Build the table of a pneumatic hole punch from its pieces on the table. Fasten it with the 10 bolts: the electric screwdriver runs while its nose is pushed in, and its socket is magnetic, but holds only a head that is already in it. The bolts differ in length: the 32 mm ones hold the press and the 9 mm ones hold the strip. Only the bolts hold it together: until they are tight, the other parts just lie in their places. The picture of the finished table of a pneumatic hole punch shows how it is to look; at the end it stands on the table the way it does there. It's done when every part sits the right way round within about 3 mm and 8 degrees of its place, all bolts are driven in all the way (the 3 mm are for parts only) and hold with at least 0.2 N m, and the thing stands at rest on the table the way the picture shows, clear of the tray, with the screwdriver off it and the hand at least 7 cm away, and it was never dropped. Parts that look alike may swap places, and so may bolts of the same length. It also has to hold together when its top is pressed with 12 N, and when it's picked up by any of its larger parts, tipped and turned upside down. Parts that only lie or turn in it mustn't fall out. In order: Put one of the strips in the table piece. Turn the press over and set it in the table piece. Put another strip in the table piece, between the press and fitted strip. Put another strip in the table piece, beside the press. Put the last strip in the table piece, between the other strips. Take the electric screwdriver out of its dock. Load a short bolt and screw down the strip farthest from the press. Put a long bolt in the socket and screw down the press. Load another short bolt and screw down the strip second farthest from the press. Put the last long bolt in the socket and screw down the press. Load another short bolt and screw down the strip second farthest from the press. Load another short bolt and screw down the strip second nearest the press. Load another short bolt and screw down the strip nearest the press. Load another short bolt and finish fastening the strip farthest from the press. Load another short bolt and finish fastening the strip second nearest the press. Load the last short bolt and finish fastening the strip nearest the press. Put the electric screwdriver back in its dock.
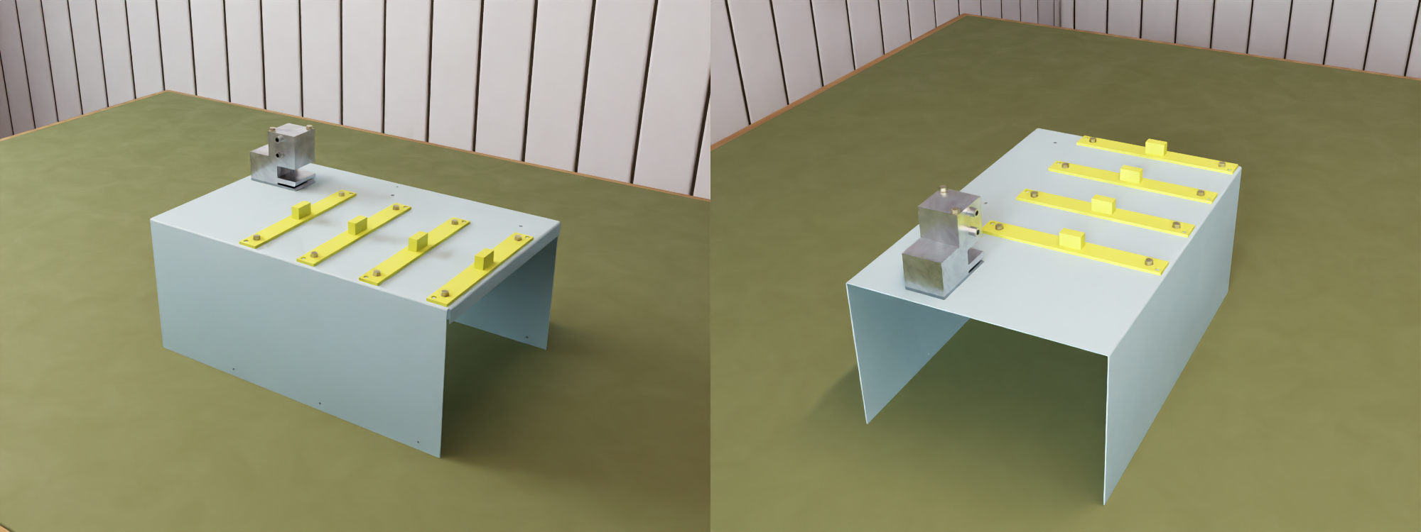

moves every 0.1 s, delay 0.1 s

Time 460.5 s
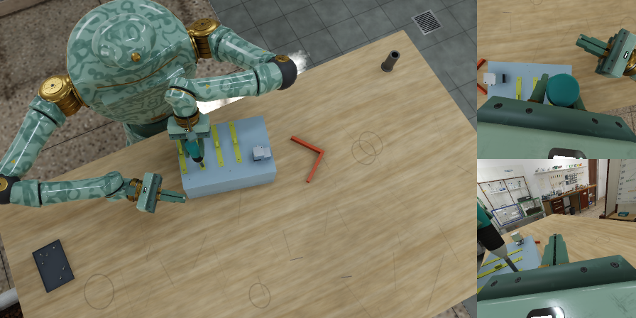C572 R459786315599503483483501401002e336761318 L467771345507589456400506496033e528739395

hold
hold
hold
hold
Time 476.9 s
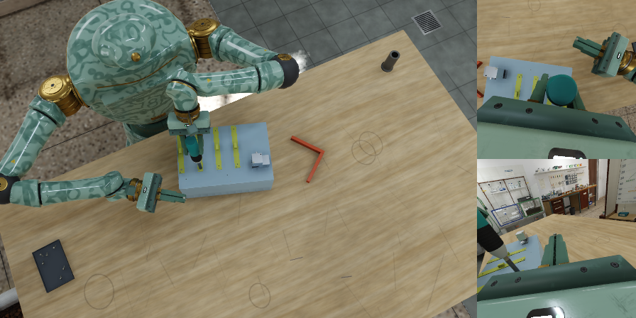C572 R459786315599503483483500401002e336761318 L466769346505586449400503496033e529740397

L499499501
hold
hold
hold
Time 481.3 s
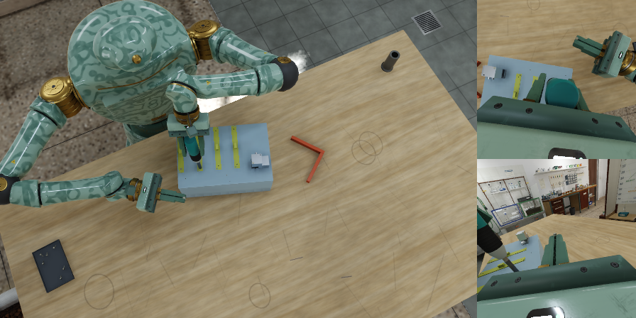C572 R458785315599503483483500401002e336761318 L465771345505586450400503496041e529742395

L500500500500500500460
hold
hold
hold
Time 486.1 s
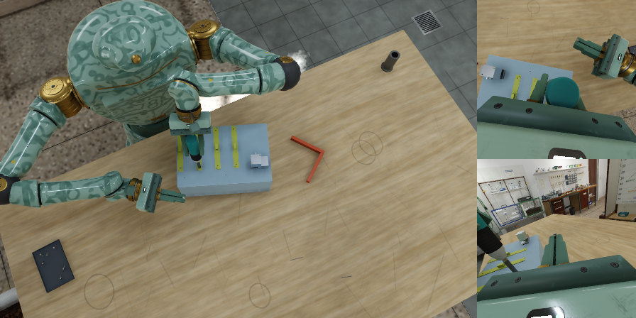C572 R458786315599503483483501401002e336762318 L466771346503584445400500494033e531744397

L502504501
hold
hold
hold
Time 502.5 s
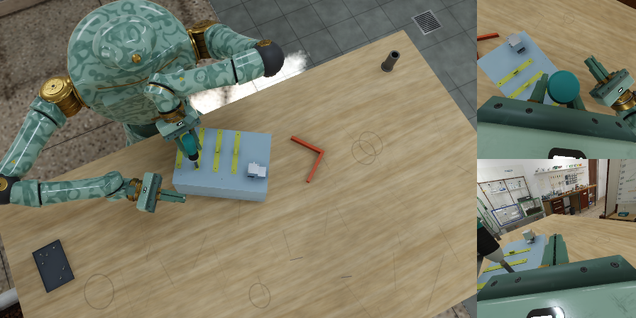C572 R459786315599503483483501401002e336761318 L465770347531581450415499447033e517724396

hold
L499501501
L499500501
hold
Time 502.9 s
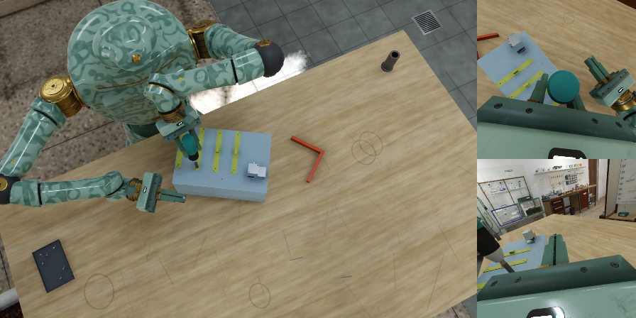C572 R458786315599503483483500401002e336761318 L465770347531581450415499447033e517724396

hold
hold
hold
hold
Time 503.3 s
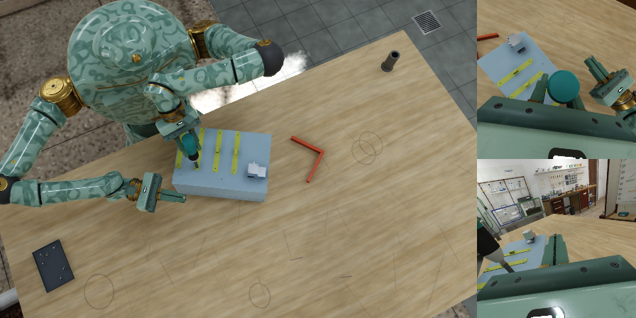C572 R459786315599503483483501401002e336761318 L465770347531581450415499447033e517724396

hold
hold
hold
L500502500
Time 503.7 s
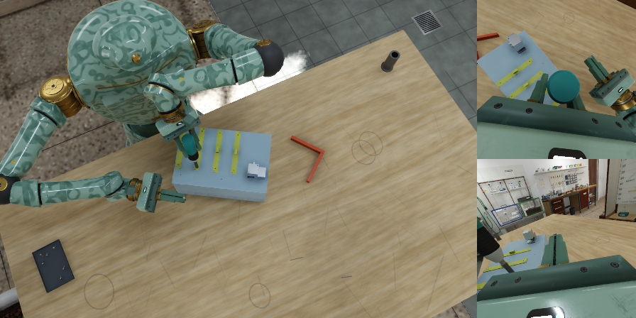C572 R458786315599503483483501401002e336761318 L465770347531581450415499447033e517724396

L500501501
hold
hold
hold
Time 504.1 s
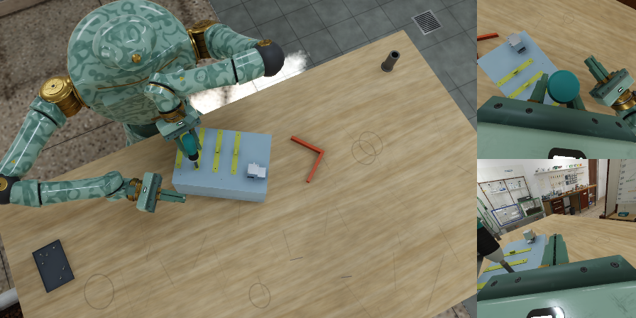C572 R458786315599503483483501401002e336761318 L465770347530581450415499447033e517724396

hold
hold
hold
hold
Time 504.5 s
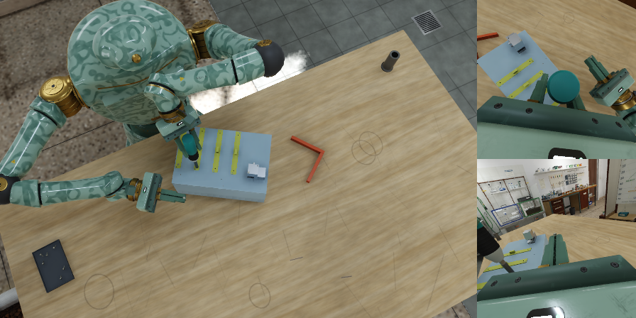C572 R458786315599503483483501401002e336761318 L465770347530581450415499447033e517724396

hold
hold
hold
hold
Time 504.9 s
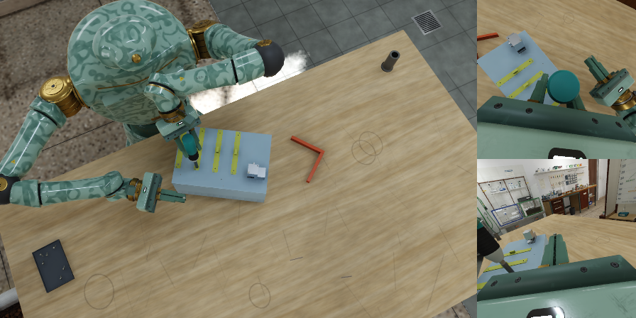C572 R458786315599503483483501401002e336761318 L465770347531581450415499447033e517724396

hold
L499500500502501500500
L497499499502508499500
L496498499501515499500
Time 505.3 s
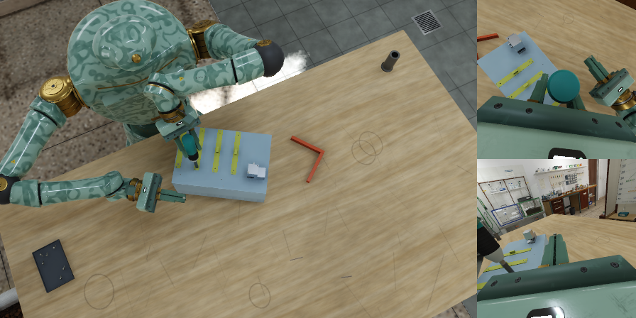C572 R458786315599503483483501401002e336761318 L465770347530581449414500449033e517724396

L497497499501517499500
L498496499501518499500
L498497500501518500500
L498499501501518499500e515527497
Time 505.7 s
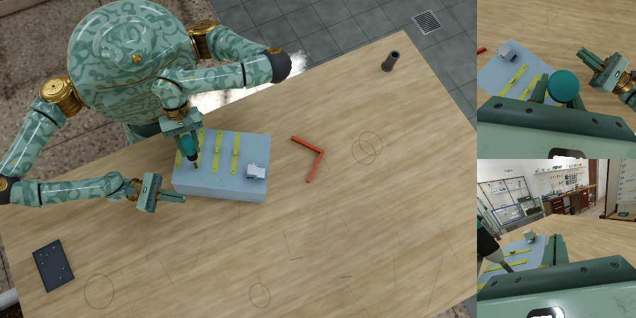C572 R458786315599503483483501401002e336761318 L464770346515580442403501475033e525734396

L499501501502518499500
L499503501502516499500
L500505500502509499500
L501506500502503500500
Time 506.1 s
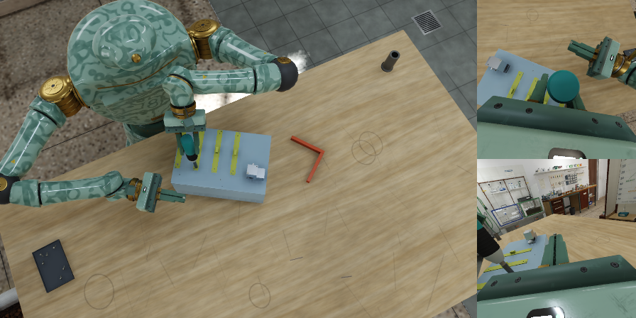C572 R458786315599503483483500401002e336761318 L463770346504580440400502497033e529743395

L502507501501501500500
L502507501502501501500
L502507500
L502506499504501500500
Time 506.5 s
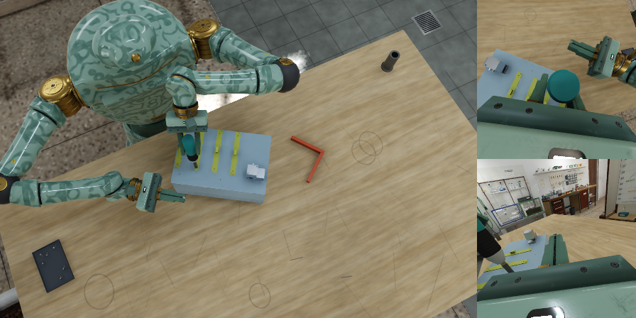C572 R458786315599503483483500401002e336761318 L464771346502580440400500496033e531745396

L500506498504501499500
L499506498504501497500
L498506500
L498505501501502497500
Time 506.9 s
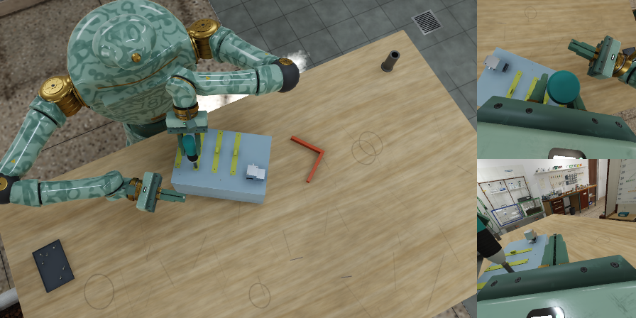C572 R458785315599503483483500401002e336761318 L463771346503581441400500496034e530745395

L498505502500502497500
L499504503500502498500
L501505503500501499500
L503504503501502501500
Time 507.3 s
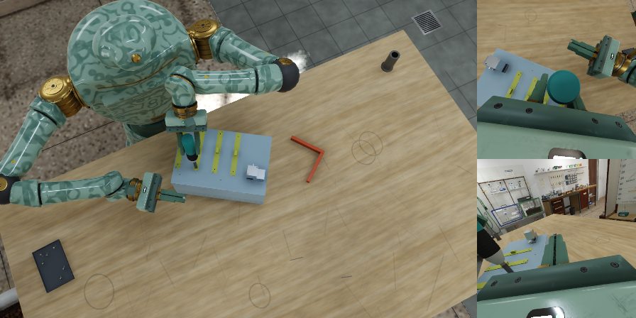C572 R458786315599503483483501401002e336761318 L463771346503579439400501496033e531744396

L504504502502502501500
L503504500503502501500
L501504499505501500500
L500504499505501499500
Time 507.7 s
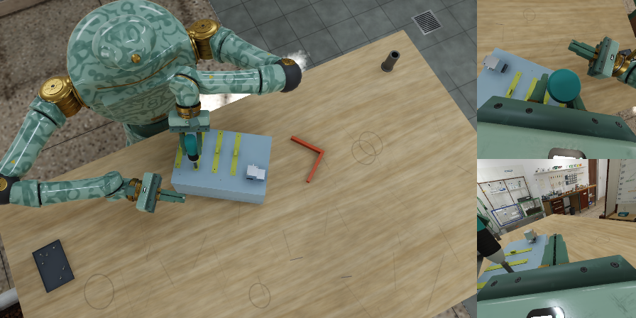C572 R458786315599503483483501401002e336761318 L464771346500579439400498497033e532747397

L498504499505501498500
L498504499504502497500
L497504500502502497500
L498505501501502497500
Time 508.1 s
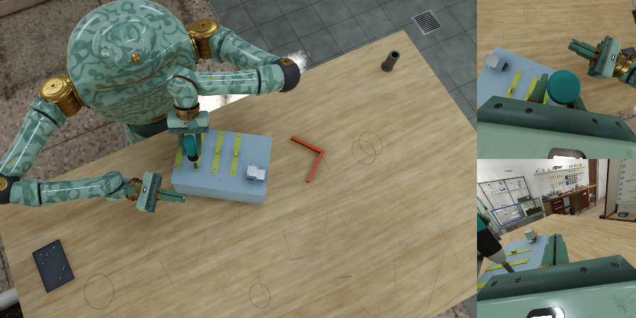C572 R459786315599503483483500401002e336761318 L464771346502580441400499496033e531745396

L498504502501501498500
L499504503501502498500
L501504504501502500500
L503504503501502501500
